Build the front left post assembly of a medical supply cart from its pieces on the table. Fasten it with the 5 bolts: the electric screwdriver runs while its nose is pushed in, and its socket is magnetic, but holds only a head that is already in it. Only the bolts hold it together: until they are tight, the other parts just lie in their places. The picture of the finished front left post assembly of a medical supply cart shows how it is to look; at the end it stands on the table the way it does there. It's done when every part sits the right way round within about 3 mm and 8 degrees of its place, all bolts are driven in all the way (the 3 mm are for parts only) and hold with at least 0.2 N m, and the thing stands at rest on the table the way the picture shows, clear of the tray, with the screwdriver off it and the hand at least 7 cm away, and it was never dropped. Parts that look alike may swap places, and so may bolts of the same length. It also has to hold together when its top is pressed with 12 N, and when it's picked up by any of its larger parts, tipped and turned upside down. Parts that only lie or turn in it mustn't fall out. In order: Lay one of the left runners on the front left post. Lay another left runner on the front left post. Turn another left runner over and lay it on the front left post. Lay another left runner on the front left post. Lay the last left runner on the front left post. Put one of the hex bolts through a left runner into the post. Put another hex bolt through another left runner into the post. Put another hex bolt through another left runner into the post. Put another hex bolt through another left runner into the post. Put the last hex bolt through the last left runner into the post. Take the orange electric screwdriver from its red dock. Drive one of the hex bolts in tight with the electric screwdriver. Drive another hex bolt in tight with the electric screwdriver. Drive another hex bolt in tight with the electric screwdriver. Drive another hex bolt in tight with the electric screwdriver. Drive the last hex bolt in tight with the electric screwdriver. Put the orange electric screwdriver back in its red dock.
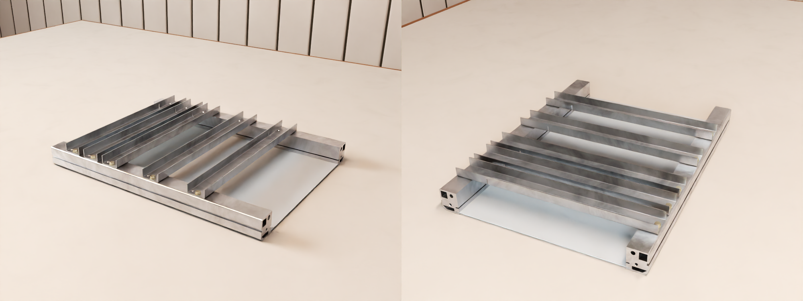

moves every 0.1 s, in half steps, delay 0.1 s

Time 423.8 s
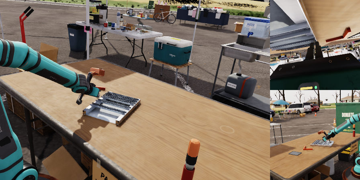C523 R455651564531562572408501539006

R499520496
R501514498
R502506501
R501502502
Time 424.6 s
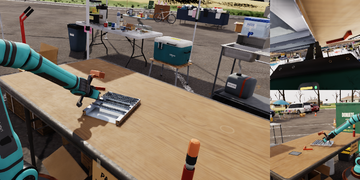C523 R455654564531562572408501539006

hold
hold
hold
hold
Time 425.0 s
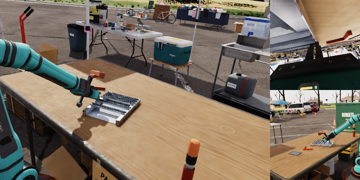C523 R455654564531561572408501539006

hold
hold
hold
R501504498
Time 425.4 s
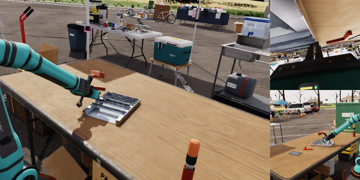C523 R455654564531561572408501539006

R502504499
R502504501
R501504502
R499504504
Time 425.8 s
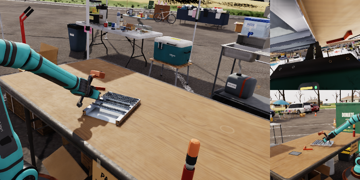C523 R455654564531562572408501539006

hold
R496496501
R496496499
hold
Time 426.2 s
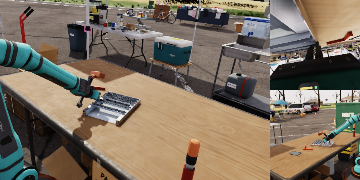C523 R455655564531562572408501539006

R499496498
R501496498
hold
R500498500
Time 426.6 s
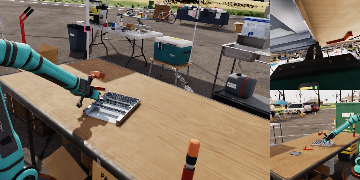C523 R455655564531562572408501539006

R498498501
hold
R498498501
hold
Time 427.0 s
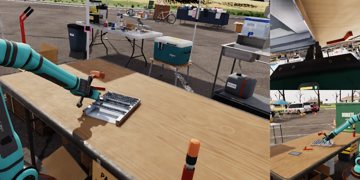C523 R455655564532562572408501539006

hold
hold
hold
hold
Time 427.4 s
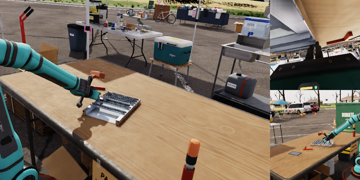C523 R455655564532562572408501539006

hold
hold
R498498501500500500515
R498498501500500500505
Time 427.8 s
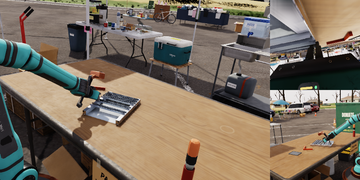C523 R455655564532562572408501539006

hold
hold
hold
hold
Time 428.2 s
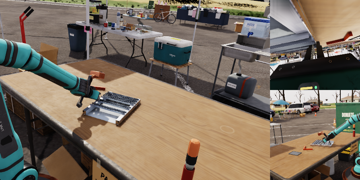C523 R455655565532562572408501539011

hold
hold
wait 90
R499490498
R499476498
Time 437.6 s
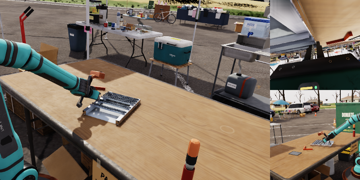C523 R455655564532562572408501539011

R499460498
R498446501
R495440503500502500500
R494436505
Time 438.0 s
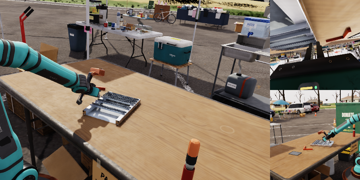C523 R455649565531562572408501539011

R494434505499504502500
R493434508498506501500
R493432510495510503500
R492432512495512503500
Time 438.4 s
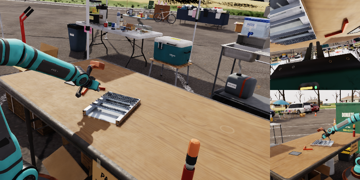C523 R454639566533563571409501541011

R491424516493516502500
R485416521493520504500
R481404528490526505500
R480394532489530507500
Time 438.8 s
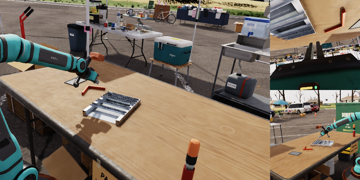C523 R452628569537566565413501549011

R479386535487534509500
R476382539487534509500
R471382539487536509500
R471384539488536511500
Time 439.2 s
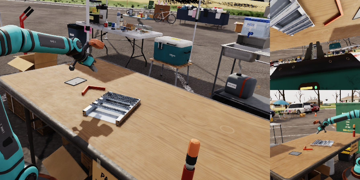C523 R449610575545572553423501564011

R469390541488538511500
R466394544488540513500
R462406549487544517500
R458418556488548519500
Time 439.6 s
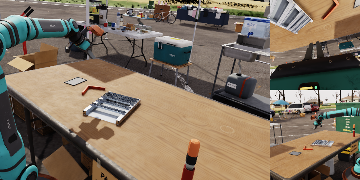C523 R445593582550578538438501579011

R454434561487552521500
R449452566489554524500
R446468569488556526500
R441486572489558528500
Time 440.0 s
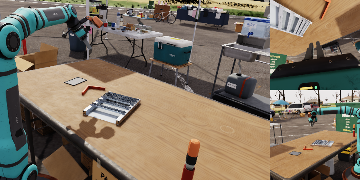C523 R438582591548585519463500593011

R439502576491560529500
R439516576495560530500
R441528576497560530500
R442542574500558529500
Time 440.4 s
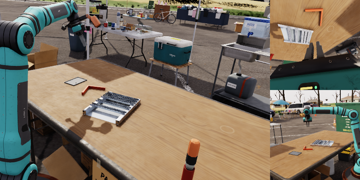C523 R428583604538592502495500600011

R442556572502554528500
R446570569505552526500
R450582562505548525500
R455596558506544523500
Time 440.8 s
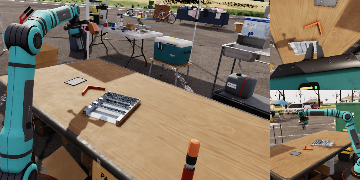C523 R420590614525597495522499598011

R458606550507538519500
R461612545507536517500
R466616542508534515500
R470614543508532515500
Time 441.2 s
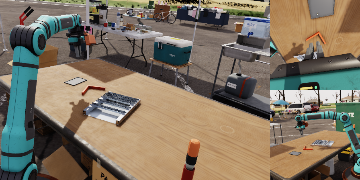C523 R413609624512599495546499589011

R472614546510532514500
R468614545510532514500
R464614543510532514500
R465616540510530514500
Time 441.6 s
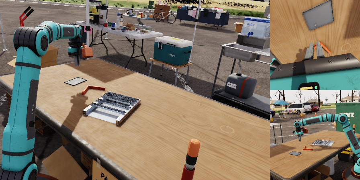C523 R408628631504600498561499580011

R470614537509528511500
R476606530508524509500
R483594522506518506500
R490584514
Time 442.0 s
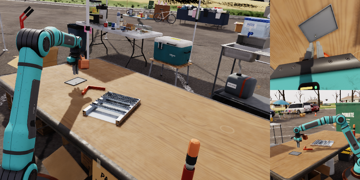C523 R403646638498600503572499570011

R494572506
R499552502502502501500
R500534500
hold
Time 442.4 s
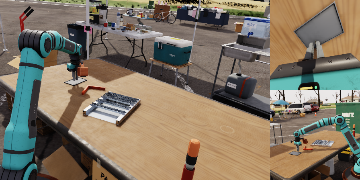C523 R402658639497600504574499567011

R501506498
hold
hold
hold
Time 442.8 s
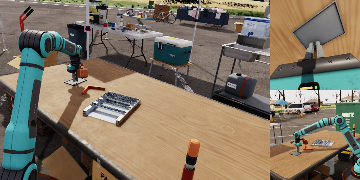C523 R402660639497600505574499567011

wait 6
R501498498
R502502499500504500500
R502506499502508501500
R502510499502510501500
R503510497502508501500
R503510497500506500500
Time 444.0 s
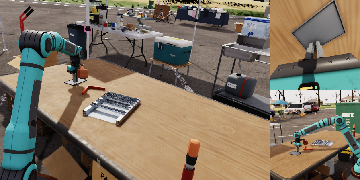C523 R403661639497600505576499565011

R503508497
R502508499
R501506498
R501504498
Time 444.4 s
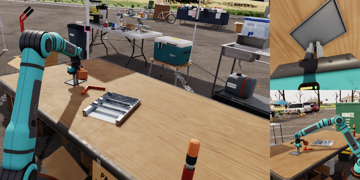C523 R403663639497600505578499563011

R501496498
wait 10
R501498498500500500489
hold
hold
hold
hold
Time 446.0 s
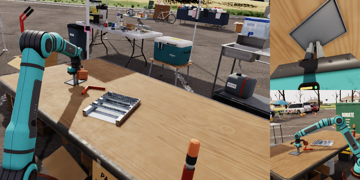C523 R403663639497600505578499563011

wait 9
R499496498
R492492500
R487492502
R484494506
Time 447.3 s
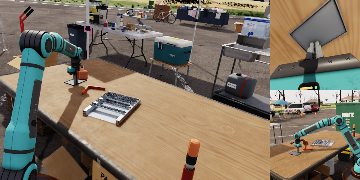C523 R403663640497600505578499563006

R486500504
hold
R496500499502500501514
R499496498502500501504
